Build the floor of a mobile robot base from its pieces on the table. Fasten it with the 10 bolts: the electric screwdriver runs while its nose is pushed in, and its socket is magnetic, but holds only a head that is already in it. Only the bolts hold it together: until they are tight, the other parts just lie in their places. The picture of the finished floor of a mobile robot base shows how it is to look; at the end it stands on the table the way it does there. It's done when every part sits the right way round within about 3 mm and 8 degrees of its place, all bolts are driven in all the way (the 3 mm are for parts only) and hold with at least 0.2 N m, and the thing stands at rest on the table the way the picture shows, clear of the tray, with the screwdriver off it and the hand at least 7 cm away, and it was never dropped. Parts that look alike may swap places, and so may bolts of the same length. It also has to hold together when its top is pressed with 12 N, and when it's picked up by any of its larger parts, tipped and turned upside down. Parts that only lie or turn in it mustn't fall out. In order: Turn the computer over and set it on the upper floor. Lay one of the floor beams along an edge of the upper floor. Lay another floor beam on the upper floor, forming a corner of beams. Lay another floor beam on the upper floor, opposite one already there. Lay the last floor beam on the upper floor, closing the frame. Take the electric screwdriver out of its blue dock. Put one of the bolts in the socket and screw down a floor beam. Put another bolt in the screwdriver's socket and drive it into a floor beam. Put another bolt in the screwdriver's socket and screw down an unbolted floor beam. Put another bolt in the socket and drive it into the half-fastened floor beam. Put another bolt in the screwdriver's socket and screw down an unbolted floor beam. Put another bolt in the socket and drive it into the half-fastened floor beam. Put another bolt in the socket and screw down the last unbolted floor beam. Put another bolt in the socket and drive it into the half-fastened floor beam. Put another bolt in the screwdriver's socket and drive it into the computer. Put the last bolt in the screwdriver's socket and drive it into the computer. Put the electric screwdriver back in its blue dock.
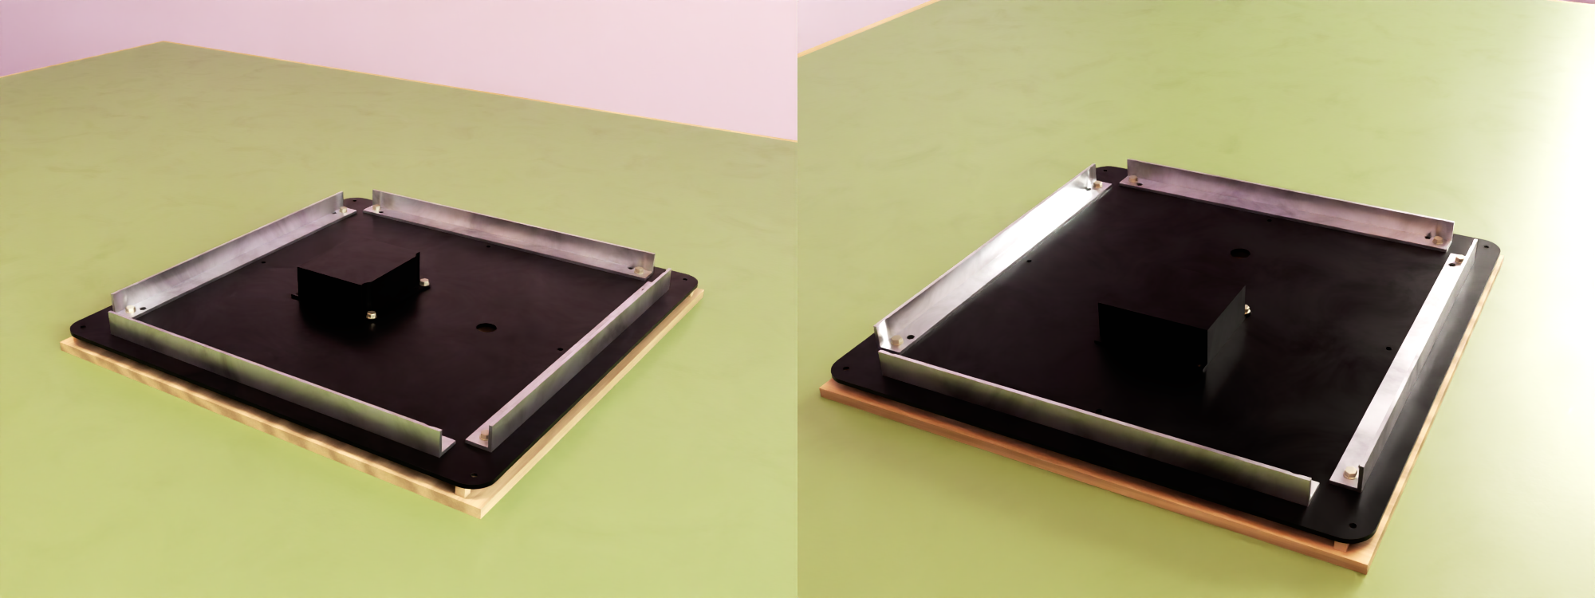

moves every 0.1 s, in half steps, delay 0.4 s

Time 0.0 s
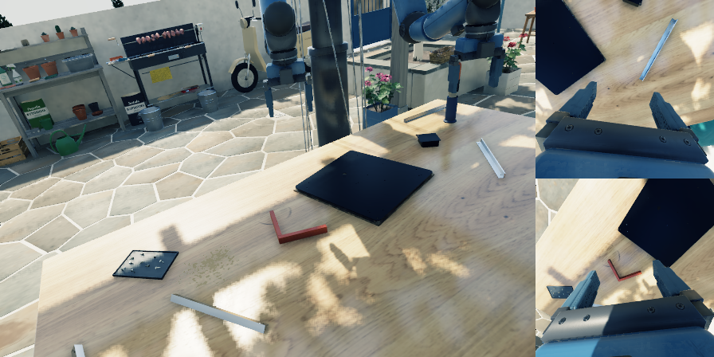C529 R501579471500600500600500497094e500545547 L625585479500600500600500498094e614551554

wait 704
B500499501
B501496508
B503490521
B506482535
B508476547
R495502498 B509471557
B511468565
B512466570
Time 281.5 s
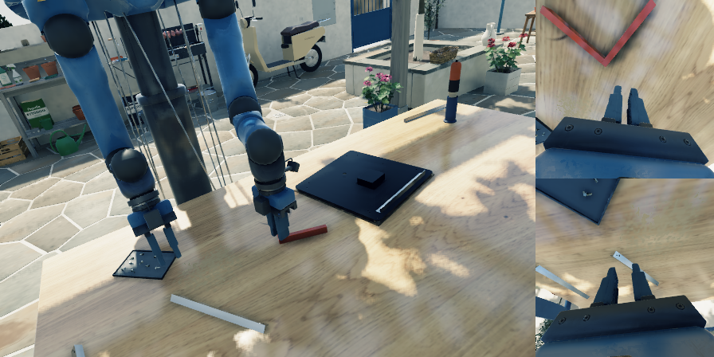C529 R417629393522591465585500552027e364600478 L481632407500600500567500426015e463579484

B500490500
hold
hold
hold
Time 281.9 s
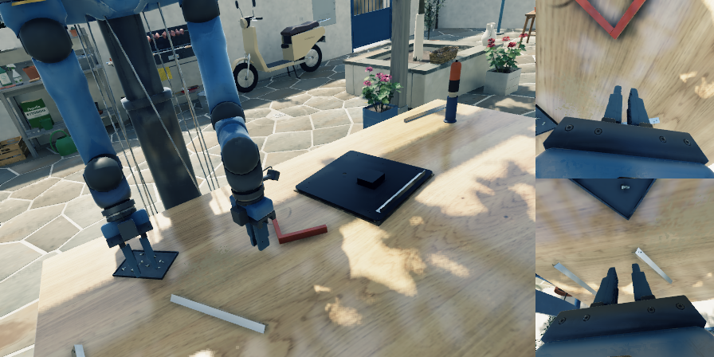C529 R407629388522591465585500552027e355600474 L471632401500600500567500426015e455579479

hold
hold
hold
hold
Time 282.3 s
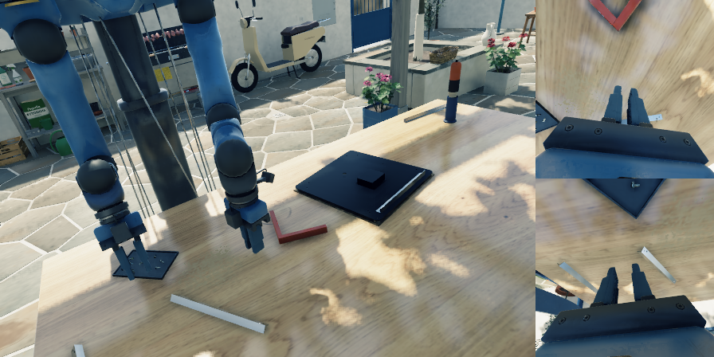C529 R406629387521591465585500552027e354600473 L470632401500600500567500426015e454579479

hold
hold
hold
hold
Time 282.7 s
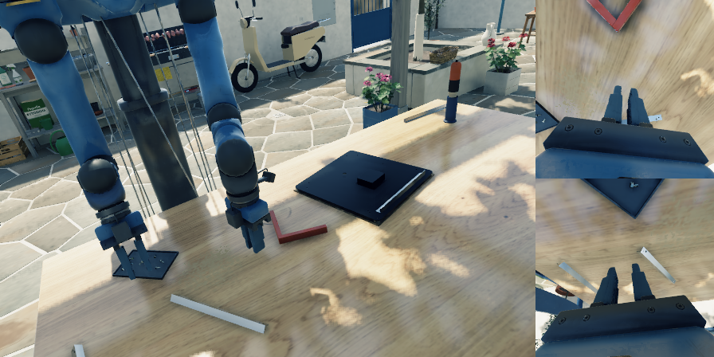C529 R406629387521591465585500552027e354600473 L470632401500600500567500426015e454579479

hold
hold
hold
R504500501501498502500
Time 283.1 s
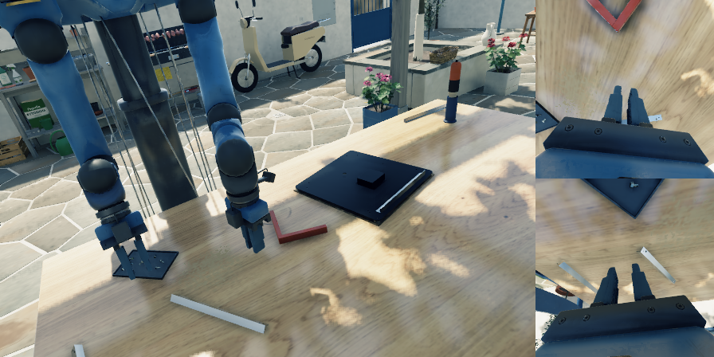C529 R406629387521591464585500552027e354600473 L470632401500600500567500426015e454579479

R512502498504492505500
R527504492510482509500
R548508487517470517500
R566512483521460524500
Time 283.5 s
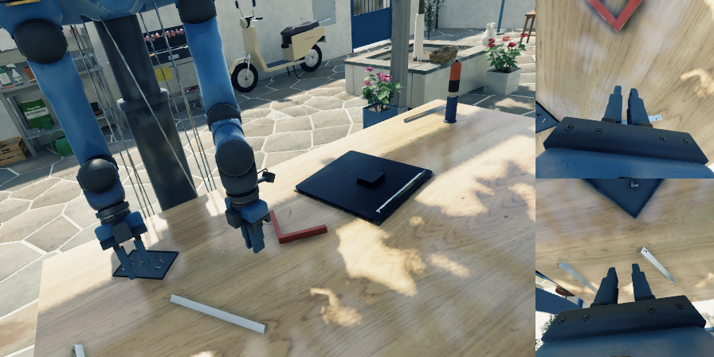C529 R407629387521591465585501552027e354600473 L470632401500600500567500426015e454579479

R577512478525452529500
R575514479527452528500
R563520481523458523500
R543526489516470515500
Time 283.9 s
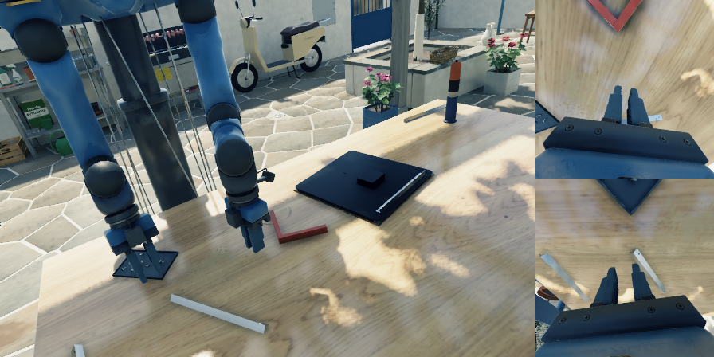C529 R417631385515597480572503570027e364596460 L470632401500600500567500426015e454579479

R520524497507486508500
R503518501
R498508501
hold
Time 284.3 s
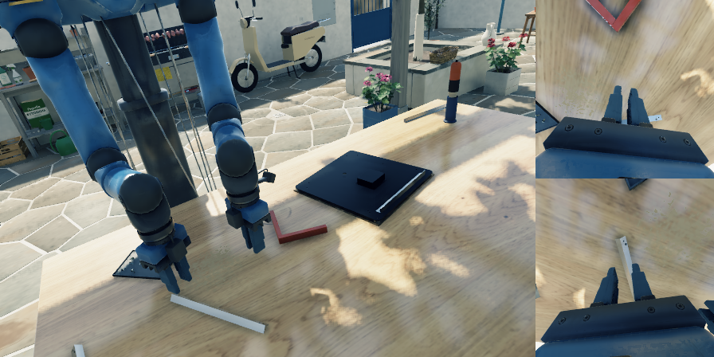C529 R431636380500600500546500589027e380584443 L470632401500600500567500426015e454579479

R500500500500500500500
hold
hold
hold
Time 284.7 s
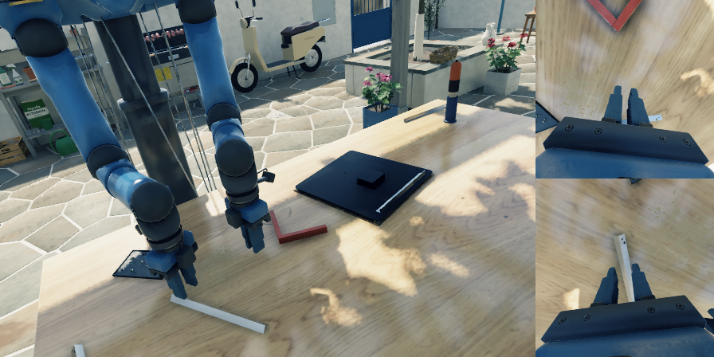C529 R431638381499600500545500589027e381584442 L470632401500600500567500426015e454579479

hold
hold
hold
hold
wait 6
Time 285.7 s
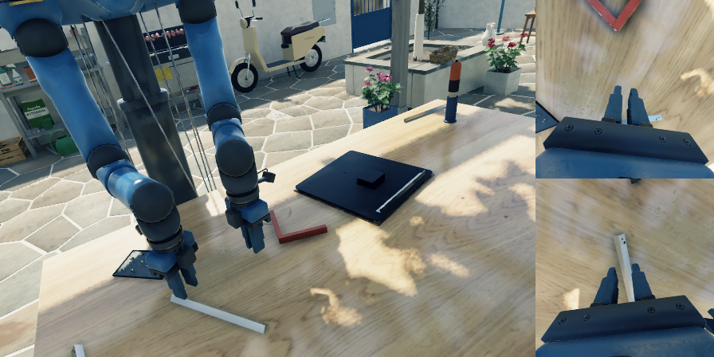C529 R431638380499600500545500589027e381584442 L470632401500600500567500426015e454579479

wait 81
R504500499
R511504494
R522510490
R534516483
R543520478499498498500
R547520477
R542520481
R532520484
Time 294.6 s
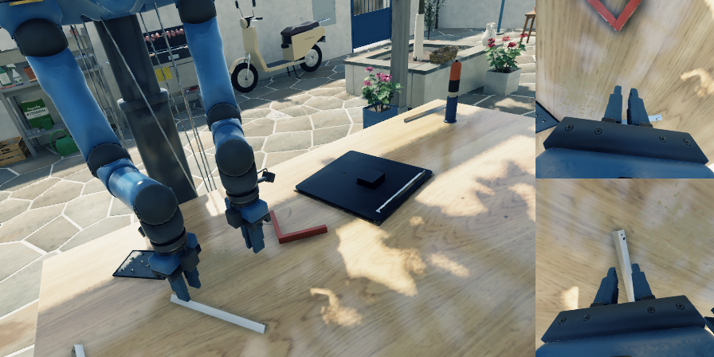C529 R435640379499600501545500590027e385580439 L470632401500600500567500426015e454579479

R520518491
R508516497
R500514500
R500510500
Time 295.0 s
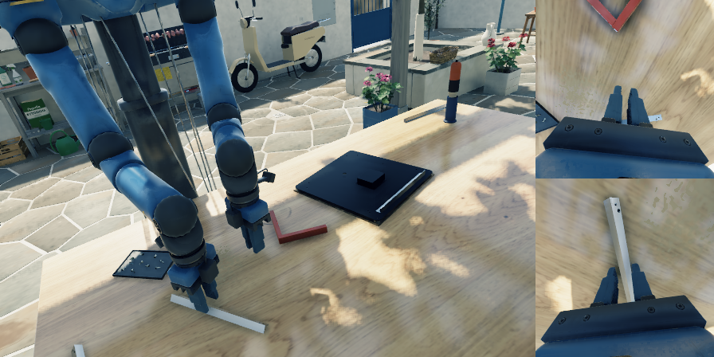C529 R444645374499600501544500590027e393569432 L470632401500600500567500426015e454579479

R500506500
R500506500
hold
hold
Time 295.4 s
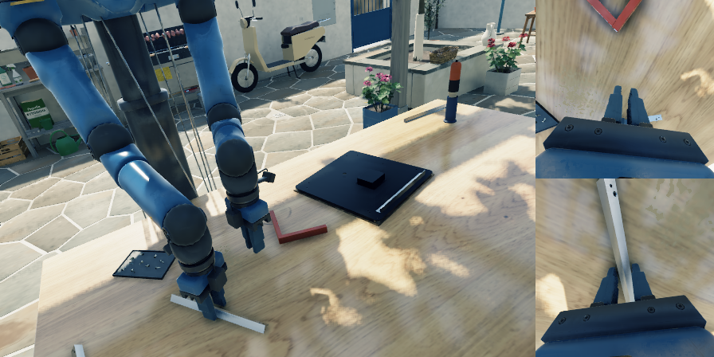C529 R446649373499600500544500590027e395566430 L470632401500600500567500426015e454579479

hold
hold
hold
hold
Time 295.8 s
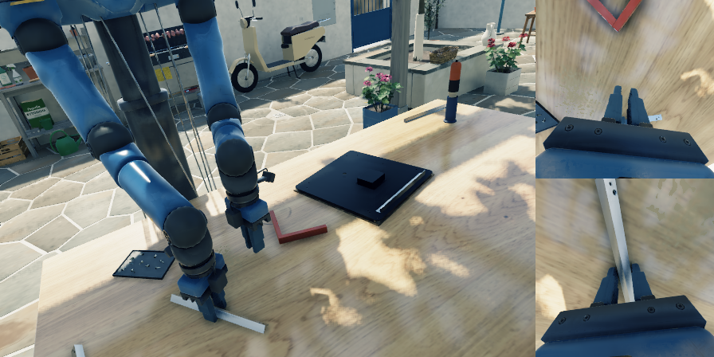C529 R446650373500600500544500590027e395566430 L470632401500600500567500426015e454579479

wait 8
R500502500500500500497
hold
hold
R500502500500500500497
hold
R500502500500500500497
hold
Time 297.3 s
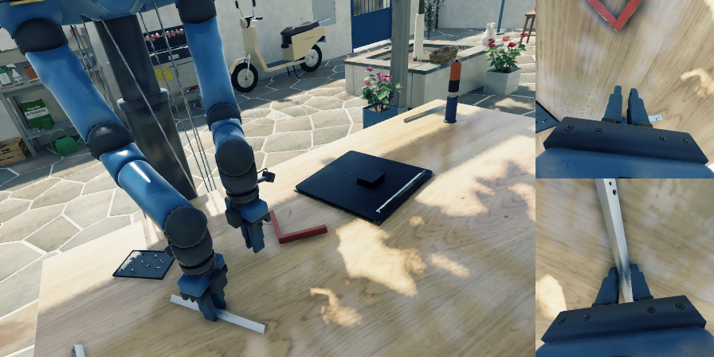C529 R446650373500600500544500590024e395566430 L470632401500600500567500426015e454579479

R498502501500500500497
R498500501
R497498499500500500497
R499496498
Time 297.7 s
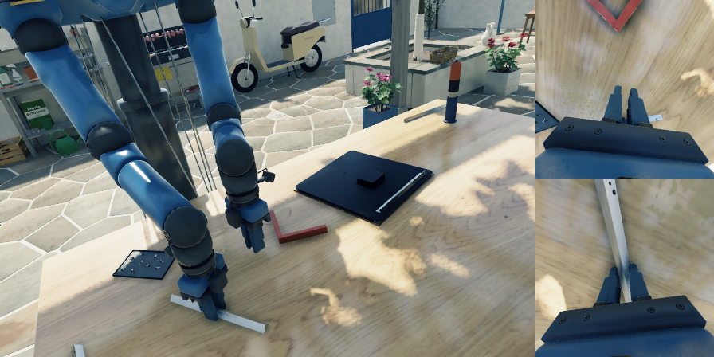C529 R446650373500600500544500590021e395566430 L470632401500600500567500426015e454579479

R500494500500500500497
R501492502
R501494502500500500497
R501494502
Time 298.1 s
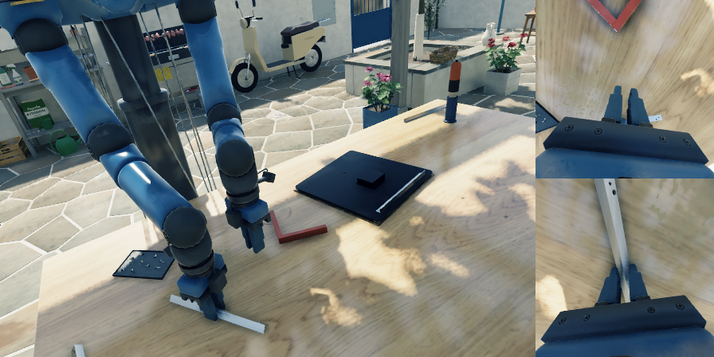C529 R446649373500600500544500590018e395567430 L470632401500600500567500426015e454579479

R501492502500500500497
R500490500500500500497
R500490500500500500497
R500484500500500500497
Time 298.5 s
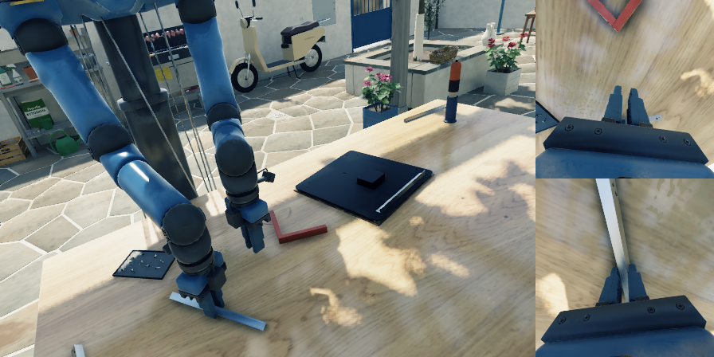C529 R446648373500600500544500590017e394567431 L470632401500600500567500426015e454579479

R500474500
R500460500500500500497
R500446500
R498448501
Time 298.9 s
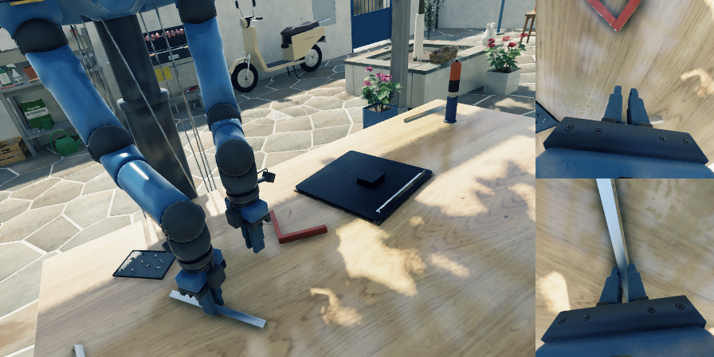C529 R446645373500600500544500590015e394568431 L470632401500600500567500426015e454579479

R498462501
R498480501
R500492500
hold
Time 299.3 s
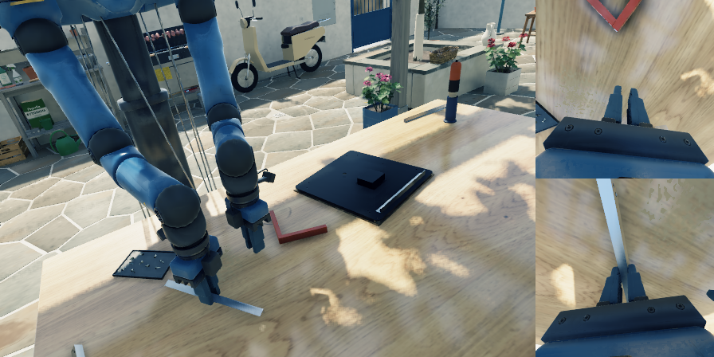C529 R446635373500600500544500590015e393571433 L470632401500600500567500426015e454579479

hold
hold
hold
hold
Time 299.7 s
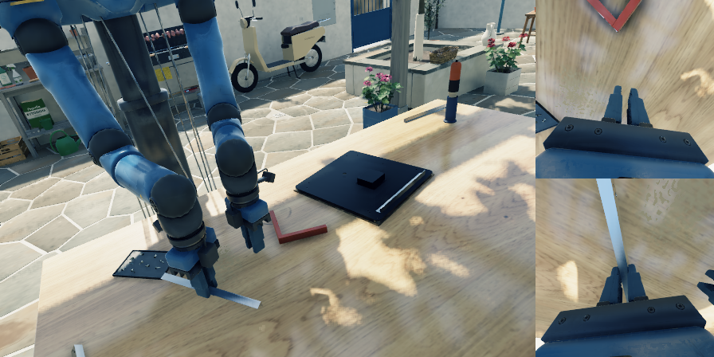C529 R446632373500600500544500590015e393571433 L470632401500600500567500426015e454579479

R500498500500500500497
hold
hold
R498500501
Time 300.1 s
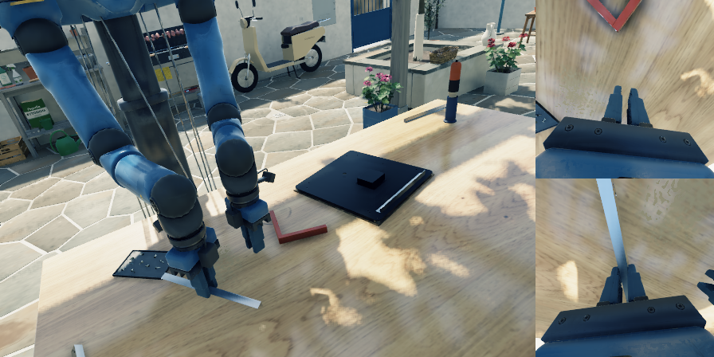C529 R446632373500600500544500590015e393571433 L470632401500600500567500426015e454579479

hold
hold
hold
hold
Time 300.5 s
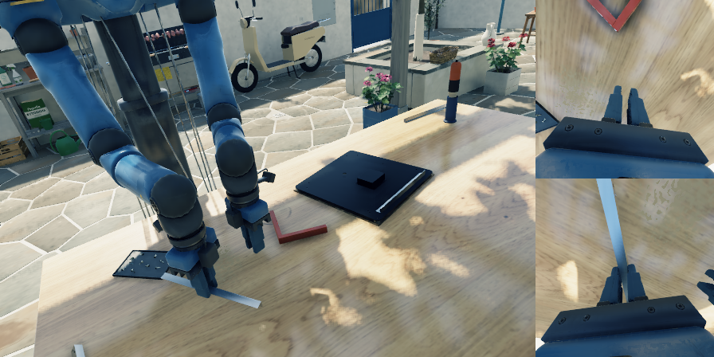C529 R446632373500600500544500590015e393571433 L470632401500600500567500426015e454579479

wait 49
R504496505502504499500 L502494499
R509492512503512497500 L509486495498502501500
R515484524509526495500 L517470488496506499500
R524474542517544489500 L525454480493512498500
R533466556523558487500 L534436475491514499500
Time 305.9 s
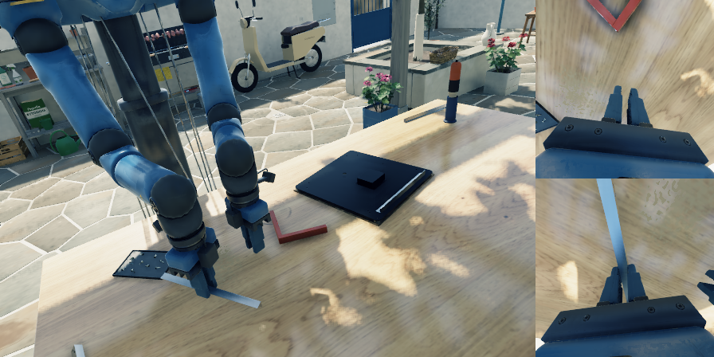C529 R445632373500600500545500590015e392571433 L470632401500600500567500426015e454579479

R536466564528566488500 L538422469491516499500
R536466566531568491500 L540418469491518499500
R536468566537568495500 L542416468489518500500
R540470564540568498500 L542416470489518498500
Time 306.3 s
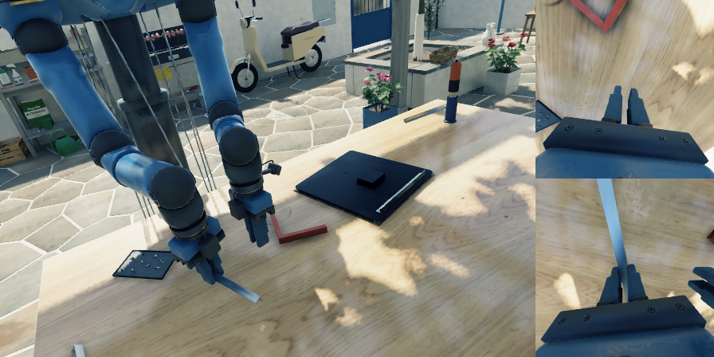C529 R451627382509599511570486570015e392573435 L476622396500600495561496421015e457576476

R541474566540566500500 L545416471489520498500
R540476569542564504500 L547416477486524497503
R538474565546562509500 L549414489482528492500
R538474563549560512500 L550418508481534488500
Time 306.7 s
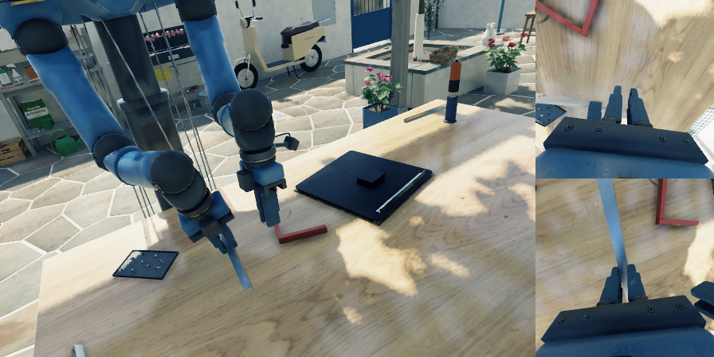C529 R459620396523594527594472519015e391575438 L485603389500599487549489414015e462569470

R538478565550558514500 L551424528479538484500
R538482565551554518500 L544440550479540482500
R536486564552552521500 L530462572477540478500
R533488562553550523500 L516484586479536476500
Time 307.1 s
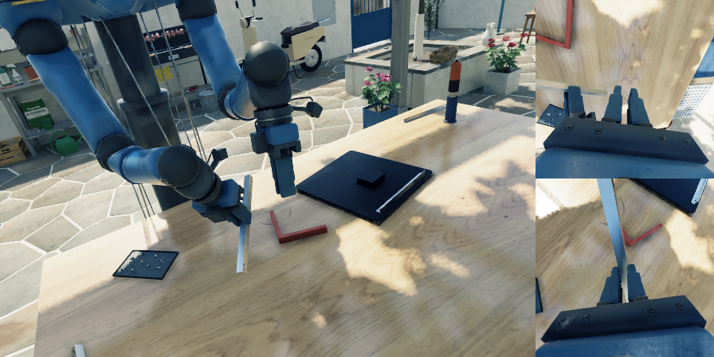C529 R468615411534583544592481465015e391577441 L496584387501597474528475407015e469564468

R532488565556546526500 L505504590483532476500
R534488564557542528500 L497520591486526479500
R534490564556538533500 L490532589491522482500
R532492559555534533500 L485538588494520483500
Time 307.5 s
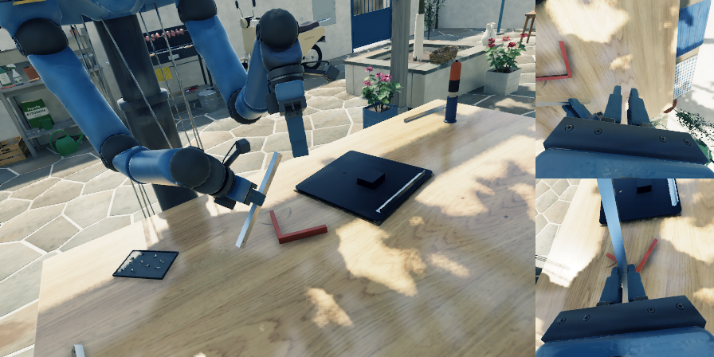C529 R476612425542569558570516430015e392579444 L503575402507590457495457410018e471575480

R530494553552530532500 L482542585494516483500
R524496542544524527500 L481546583495516485500
R514496527530514519500 L482546581495516485500
R507498514516508509500 L483544576495514485500
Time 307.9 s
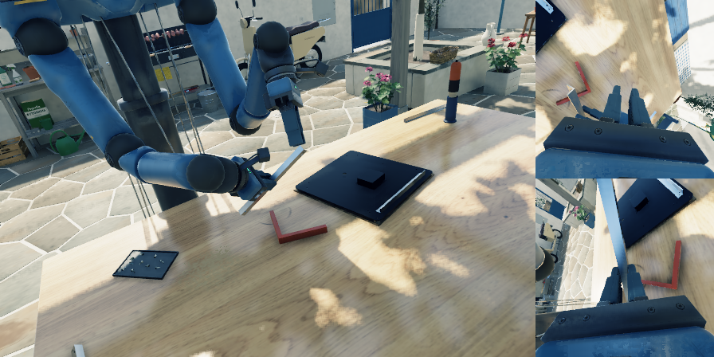C529 R483610438547554570542556429015e393580446 L502579419511585449474453416018e468586494

R504498505505504502500 L485538569495512487500
L487528553496510489506
L491518535497506492500
L496510518
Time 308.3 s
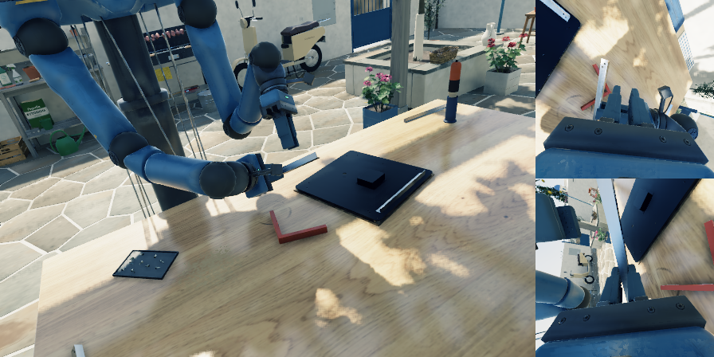C529 R488609446549541576520580444015e395580449 L497590439515580442456453423018e454598520

hold
L501500502502500499500
hold
hold
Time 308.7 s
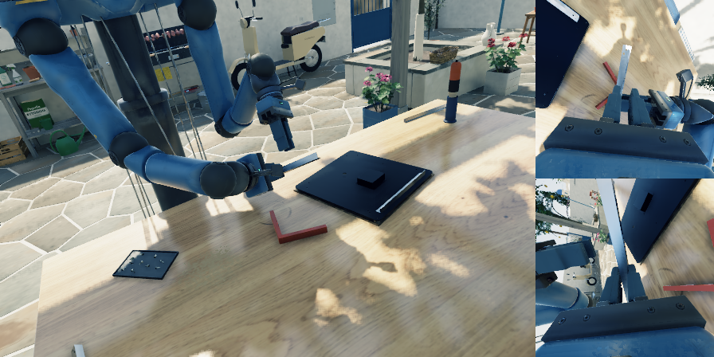C529 R488609446550541576519581444015e394580449 L495595448517578440450454427024e447600531

hold
hold
hold
hold
hold
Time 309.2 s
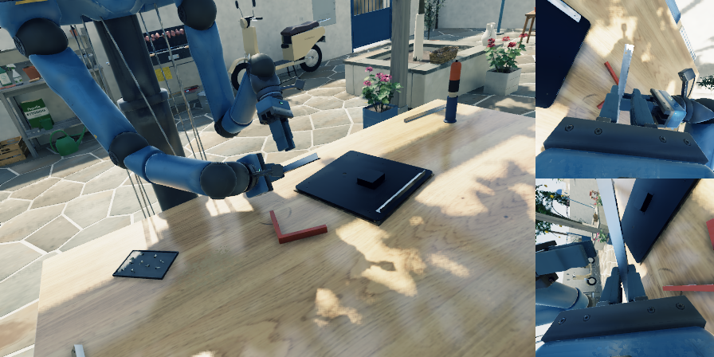C529 R488609446550541576519581444015e394580449 L496595448517578440449455426024e447600531

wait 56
L499504496
L499510492498500501500
L502518487498502501500
L505522483498502501500
L503526480499502503500
L503526480
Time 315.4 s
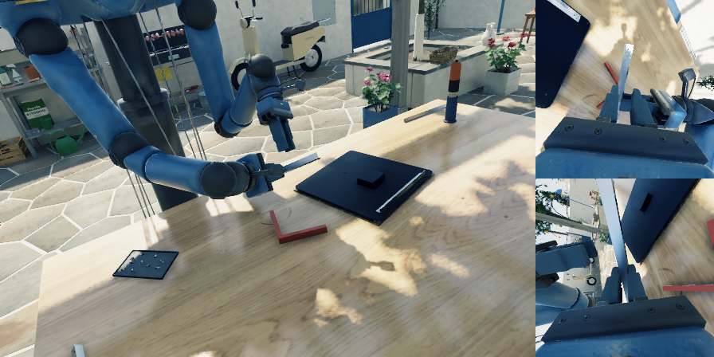C529 R488609446550541576519581444015e394580449 L495596447517578440450454427024e446600531

L503522484496500501500
L502516489
hold
L499500498
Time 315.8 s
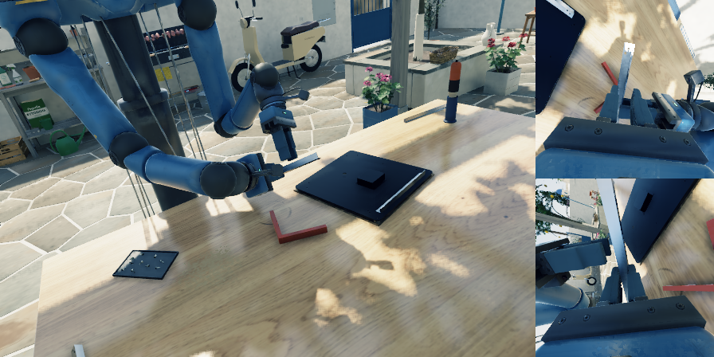C529 R488609446550541576519581444015e394580449 L496602443515578439449453428024e446600531

L500500500500500500476
L500500500
hold
hold
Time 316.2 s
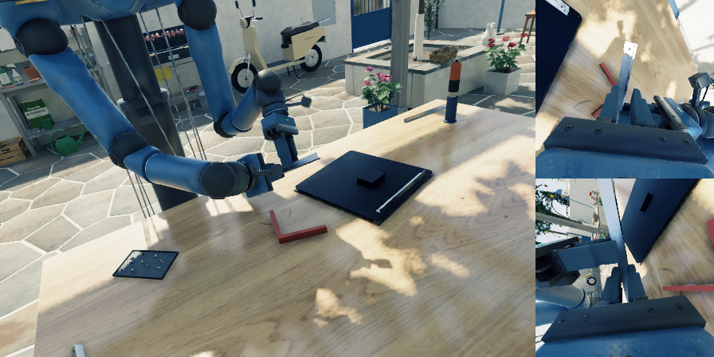C529 R488609446550541576519581444015e394580449 L497604441515577438449452428024e446600531

hold
hold
hold
hold
hold
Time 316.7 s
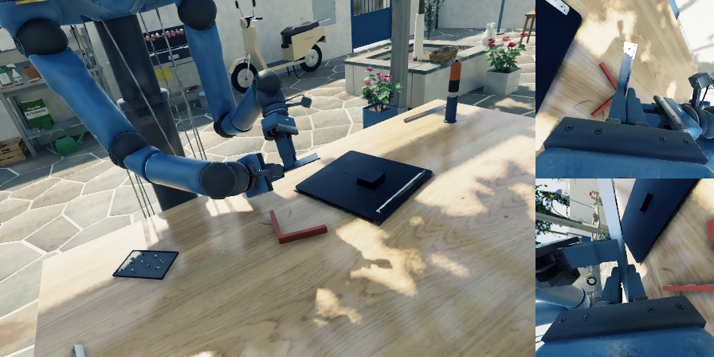C529 R488609446550541576519581444015e394580449 L497604441515577438449452428001e446600531

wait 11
R500500500500500500518
hold
hold
hold
R497498499
R492494490
R486488479
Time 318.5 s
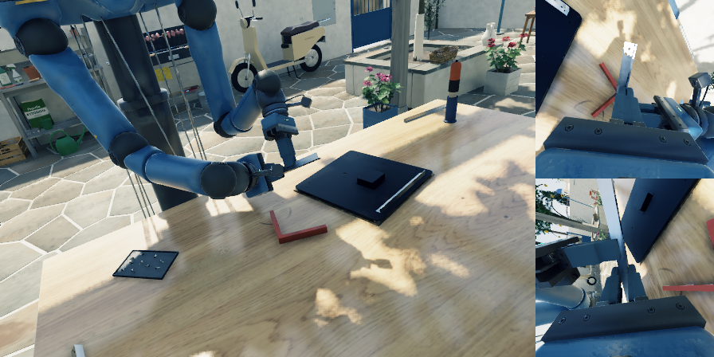C529 R488609446549541576519581444022e395580449 L497604441515577438449452428001e446600531

R477480466
R472474457
R476478462
R485484476
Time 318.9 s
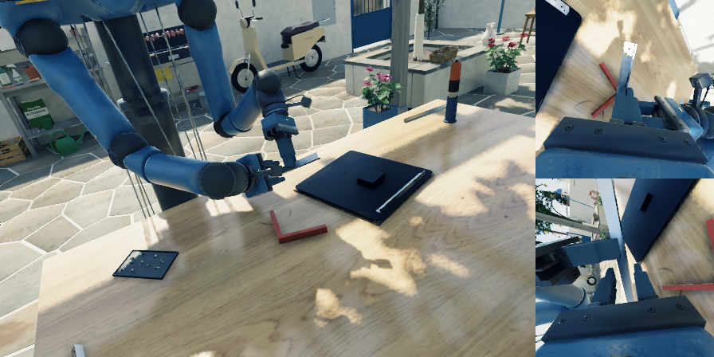C529 R487608444549541576519581444033e394580448 L497604441515577438449452428001e446600531

R492492490
hold
hold
hold
